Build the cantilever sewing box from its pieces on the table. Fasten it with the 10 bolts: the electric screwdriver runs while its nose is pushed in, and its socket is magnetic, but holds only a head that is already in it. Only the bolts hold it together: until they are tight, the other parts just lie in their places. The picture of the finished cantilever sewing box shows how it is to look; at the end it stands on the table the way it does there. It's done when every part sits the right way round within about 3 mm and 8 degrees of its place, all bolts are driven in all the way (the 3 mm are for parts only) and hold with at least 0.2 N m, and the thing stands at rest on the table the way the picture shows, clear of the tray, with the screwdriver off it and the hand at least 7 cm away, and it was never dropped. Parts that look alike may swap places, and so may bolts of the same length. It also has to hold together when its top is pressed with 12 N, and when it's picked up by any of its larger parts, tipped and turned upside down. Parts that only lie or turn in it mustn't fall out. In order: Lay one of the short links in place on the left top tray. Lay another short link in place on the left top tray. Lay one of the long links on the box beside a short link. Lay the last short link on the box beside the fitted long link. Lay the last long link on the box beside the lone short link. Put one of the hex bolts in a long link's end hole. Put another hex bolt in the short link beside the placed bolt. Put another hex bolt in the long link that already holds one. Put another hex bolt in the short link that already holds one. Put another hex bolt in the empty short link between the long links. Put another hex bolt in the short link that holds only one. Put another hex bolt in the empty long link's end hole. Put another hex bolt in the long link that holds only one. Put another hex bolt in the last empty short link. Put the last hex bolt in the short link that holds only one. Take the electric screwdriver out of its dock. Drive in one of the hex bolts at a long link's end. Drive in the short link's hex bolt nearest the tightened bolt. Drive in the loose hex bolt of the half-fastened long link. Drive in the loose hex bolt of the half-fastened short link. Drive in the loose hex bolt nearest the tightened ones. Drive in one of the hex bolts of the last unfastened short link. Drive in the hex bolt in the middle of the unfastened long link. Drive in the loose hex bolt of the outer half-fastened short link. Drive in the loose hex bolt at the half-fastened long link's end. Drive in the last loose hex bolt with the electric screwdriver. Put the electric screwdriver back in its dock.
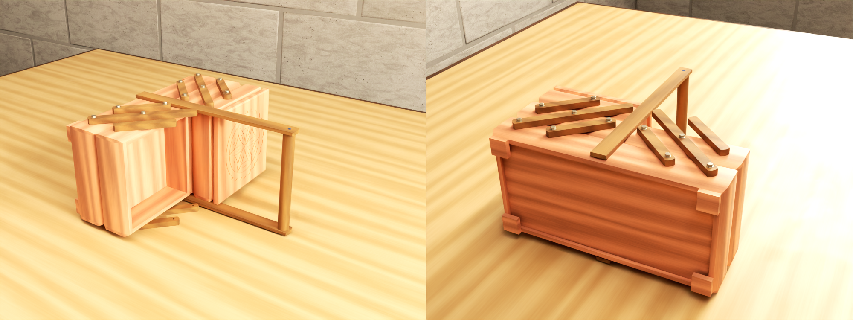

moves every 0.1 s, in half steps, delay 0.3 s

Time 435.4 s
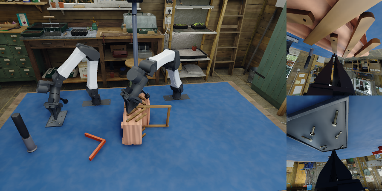C535 R373685443504576435599504511001 L483646422448574457566503425006

R585426390461458504500
R596424388457456505500
R602418387455454503500 L498490498
R609418394453454502500 L500484498
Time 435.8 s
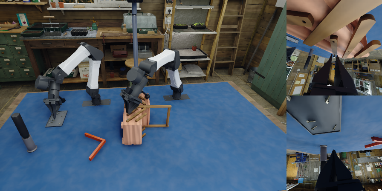C535 R379672432510569428596511524001 L482646422448574457566503425013

R615418404455452501500 L502476498
R623418417456452499500 L504468501
R629418430456452497500 L507462505500498502505
R633416445456452497500 L507460507500502500500
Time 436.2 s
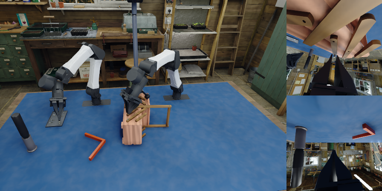C535 R393664419525557422589518541001 L482646422448574457566503425013

R634414459456452495500 L507456509500506500500
R637414470459450493500 L496442510493520505497
R639412480461450491500 L488430514484538512500
R641414495461448491500 L483424519473558516500
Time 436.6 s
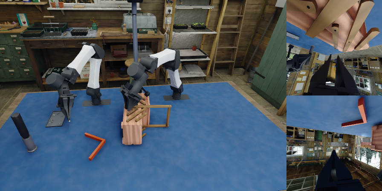C535 R414653407547540421575529559001 L482639421446571455566502425018

R643412507461448491500 L480420525465572518500
R642412522461448490500 L479422527458582521500
R640412533463446490500 L480434523454588523500
R633412544465446488500 L486454522456590523500
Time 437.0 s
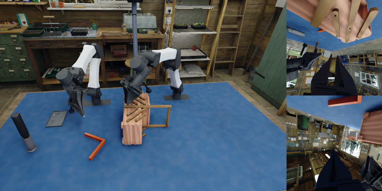C535 R435642405567526430560538571001 L482630422437565458555499417015

R625414551467448489500 L495472519456592523500
R614418555469452489500 L499478518453590525500
R600426555471456489500 L502476514447586528500
R581440550475462492500 L496466510442578531500
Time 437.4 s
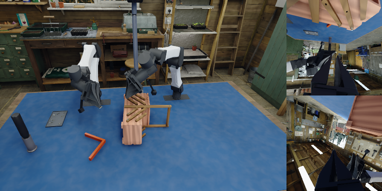C535 R455632410584513447542548577001 L482622424419553473523487404015

R560452542479470492500 L491456505440570533500
R541468531485478493500 L474456508444558531500
R527482521488486496500 L456466511453546527500
R516492513492490497500 L453480513
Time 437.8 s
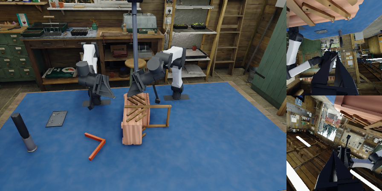C535 R469624417593504463528555579001 L483621424410542492495470405015

R507496507 L456492507480516511500
L474498498
L489498490
L498500486
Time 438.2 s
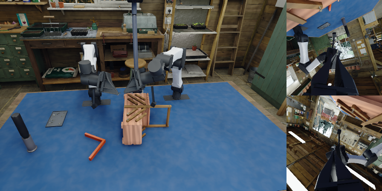C535 R474621420596500472522559578001 L479616426405530507478448418015

L500500486
hold
hold
L501500496
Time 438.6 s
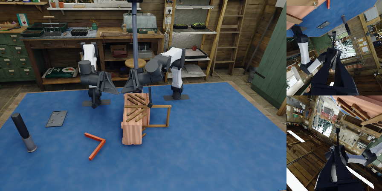C535 R474620420596500473522560577001 L477617425405529507477446419015

hold
hold
hold
hold
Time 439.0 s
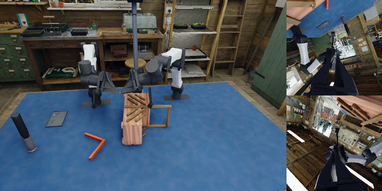C535 R474620420596500473522560577001 L477616424405529506478445420015

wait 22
L493500503
L489498504
L485496504
hold
L490498498
hold
hold
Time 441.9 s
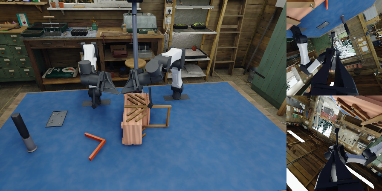C535 R474620420596500473522560577001 L476616425405529507477445420015

hold
hold
hold
hold
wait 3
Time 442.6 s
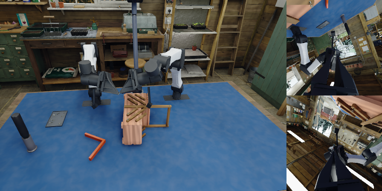C535 R474620420596500473522560577001 L475616425405529508477445420015

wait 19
L497498495
L495498493
L491500494
L489502494
L488504496
L491504494
L493502495
L495502493500498500485
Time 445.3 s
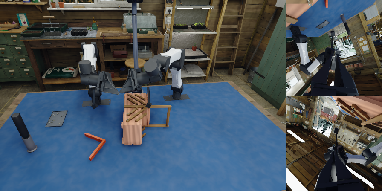C535 R474620420596500473522560577001 L475616425405529508477444420015

hold
hold
hold
hold
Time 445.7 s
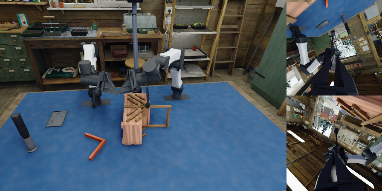C535 R474620420596500473522560577001 L474616425405529508477445420013

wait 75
R502498502500498500514
R502498502500498500508
hold
hold
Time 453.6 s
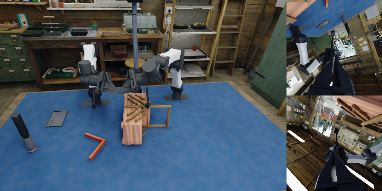C535 R474621420596500472522560577001 L473616425405529508477445420006

hold
R500498502
R495500503
R487502504
R479504507 L503502494500496498500
R466506511 L515502492507492495500
R458510509502500498506 L530506489514484490500
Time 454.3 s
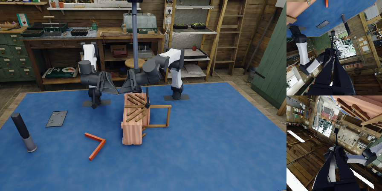C535 R474620420596500472522560577009 L473616425405529508477445420006

R454520494511508498500 L534520489527474482500
R451530478521520497497 L534542491539464474500
R440538460533536495500 L536554492548454467500
R426548447541548495500 L540564490555444462500
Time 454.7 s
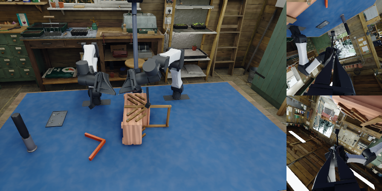C535 R469621420596500471523559577014 L475616424405529506478445419006

R407560438552562492500 L546564489557436461500
R391568435558570491500 L550566494559432461500
R376578441560576490500 L555564497557428463500
R368584452561580488500 L559562500555424464500
